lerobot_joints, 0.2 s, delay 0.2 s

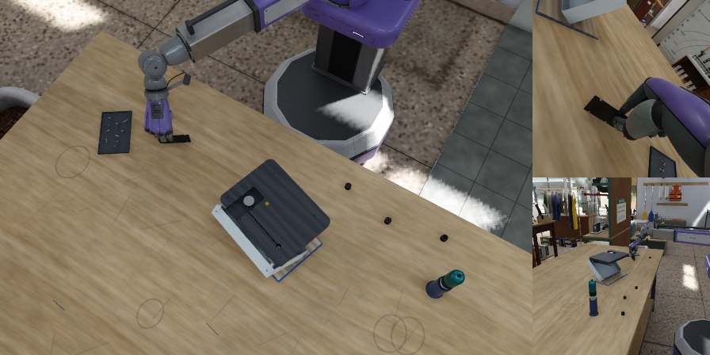R joints 25 88 180 33 -69 -65, 735 -209 57, 1 0 -100, 84 54 0, 0, tips 16 46 121, 17 56 121, 7 34 72, -8 28 64, -17 31 56. Torso joints 545. Base. Camera 1144 404 1300, -33 -22 -92, -52 85 -2
{"j1.pos": 25.2, "j2.pos": 87.6, "j3.pos": 180.2, "j4.pos": 33.1, "j5.pos": -68.8, "j6.pos": -65.0, "grip.pos": 0, "thumb_x.pos": 15.9, "thumb_y.pos": 45.8, "thumb_z.pos": 120.8, "index_x.pos": 16.9, "index_y.pos": 56.4, "index_z.pos": 121.1, "middle_x.pos": 6.9, "middle_y.pos": 33.5, "middle_z.pos": 71.5, "ring_x.pos": -7.8, "ring_y.pos": 28.4, "ring_z.pos": 63.8, "little_x.pos": -17.2, "little_y.pos": 31.3, "little_z.pos": 56.4, "t1.pos": 545.0, "forward.pos": 0.0, "left.pos": 0.0, "turn_left.pos": 0.0}

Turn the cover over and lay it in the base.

{"j1.pos": 21.3, "j2.pos": 91.3, "j3.pos": 176.0, "j4.pos": 33.8, "j5.pos": -70.0, "j6.pos": -64.9, "grip.pos": 1, "thumb_x.pos": 16.2, "thumb_y.pos": 56.5, "thumb_z.pos": 116.0, "index_x.pos": 17.8, "index_y.pos": 46.3, "index_z.pos": 117.8, "middle_x.pos": 7.3, "middle_y.pos": 32.9, "middle_z.pos": 69.5, "ring_x.pos": -8.0, "ring_y.pos": 28.5, "ring_z.pos": 62.4, "little_x.pos": -16.2, "little_y.pos": 31.2, "little_z.pos": 57.5, "t1.pos": 545.0, "forward.pos": -0.1, "left.pos": -0.1, "turn_left.pos": 0.0}
